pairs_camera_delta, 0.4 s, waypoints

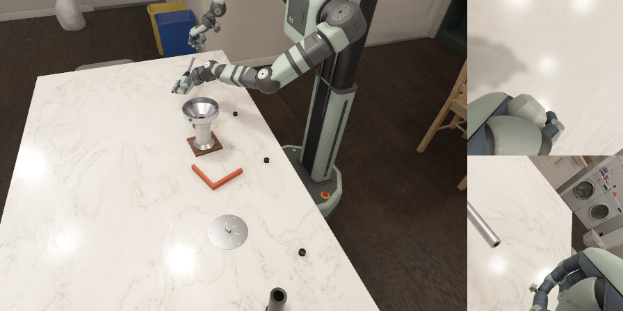R -167 -498 1481, -2 68 74, -100 0 -3, 0, tips 15 35 90, 16 45 91, 5 37 53, -8 37 46. L -269 -294 1361, -100 -5 -4, 7 -56 -82, 0, tips 31 -53 87, 17 -30 65, 4 -27 61, -7 -24 57. Base. Camera 1613, -1 -71 -70

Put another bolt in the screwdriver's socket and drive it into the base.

R: position x=+0 y=+2 z=-2 rotation rx=+0.0 ry=+0.1 rz=+0.7 thumb thumb_x=+2 thumb_y=+11 thumb_z=-6 index index_x=+2 index_y=-11 index_z=-7 middle middle_x=+0 middle_y=+0 middle_z=+1 ring ring_x=+0 ring_y=+0 ring_z=+0 | L: position x=+1 y=-1 z=+0 rotation rx=+0.5 ry=-1.0 rz=+1.0 thumb thumb_x=-3 thumb_y=-11 thumb_z=-7 index index_x=+0 index_y=-6 index_z=-22 middle middle_x=+0 middle_y=-9 middle_z=-16 ring ring_x=-1 ring_y=-10 ring_z=-17 | base forward=+0 left=+0 turn_left=+0.0
